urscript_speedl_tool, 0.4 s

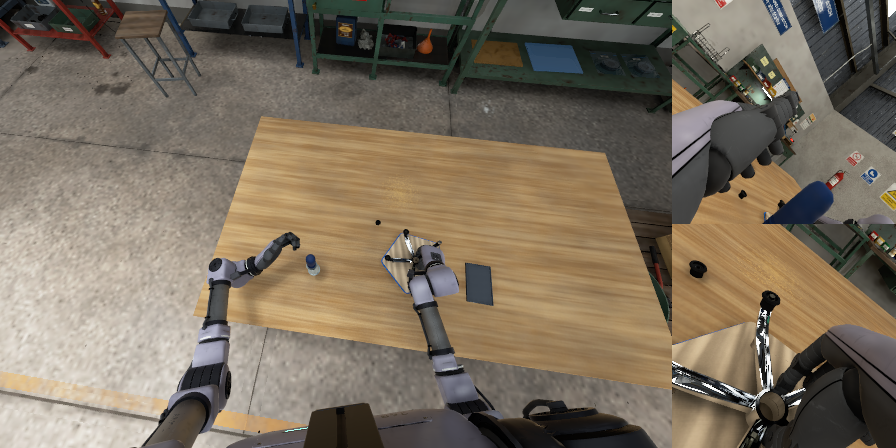R 318 853 182, 0 100 -1, 25 1 97, 11, tips 15 27 124, 22 63 126, 5 45 63, -12 43 56, -28 40 51. L -127 708 165, 97 -8 -23, -21 20 -96, 0, tips 65 -96 79, 24 -81 105, 5 -84 111, -14 -78 106, -33 -69 91. Base. Camera 890, 0 93 36, 100 0 0

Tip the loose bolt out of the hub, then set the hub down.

speedl(in_tool([0.000, 0.000, 0.000, 0.00, 0.00, 0.00]), a=5) # right
rq_move(255) # right
set_thumb([0.000, 0.000, 0.000]) # right
set_index([0.000, 0.000, 0.000]) # right
set_middle([0.000, 0.000, 0.000]) # right
set_ring([0.000, 0.000, 0.000]) # right
set_little([0.000, 0.000, 0.000]) # right
speedl(in_tool([0.000, 0.000, 0.000, 0.00, 0.00, 0.00]), a=5) # left
rq_move(255) # left
set_thumb([0.000, 0.000, 0.000]) # left
set_index([0.000, 0.000, 0.000]) # left
set_middle([0.000, 0.000, 0.000]) # left
set_ring([0.000, 0.000, 0.000]) # left
set_little([0.000, 0.000, 0.000]) # left
set_base([0.000, 0.000, 0.000])
